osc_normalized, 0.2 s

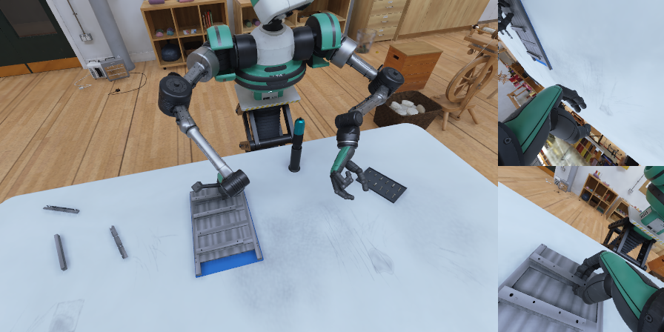R 456 -295 30, -8 -14 -99, -100 4 7, 10, tips 17 35 124, 24 60 125, 6 59 125, -11 43 56, -22 42 51. L 625 103 119, 88 28 -38, -3 84 54, 31, tips 15 -24 124, 24 -70 126, 6 -70 126, -10 -40 66, -21 -39 59. Base. Camera 994 -287 694, -69 12 -71, 22 97 -5

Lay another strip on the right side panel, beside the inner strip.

[0.011, -0.004, 0.000, 0.000, 0.000, 0.000, 1.00, -0.006, 0.004, 0.001, 0.000, 0.000, 0.000, 0.000, 0.009, 0.005, 0.000, 0.000, 0.000, 0.000, 0.000, 0.000, 0.000, 0.000, 0.000, 0.000, 0.000, 0.000, 0.35, 0.000, 0.000, 0.000, 0.000, 0.000, 0.000, 0.000, 0.000, 0.000, 0.000, 0.000, 0.000, 0.000, 0.000, 0.000, 0.000, 0.000, 0.000]
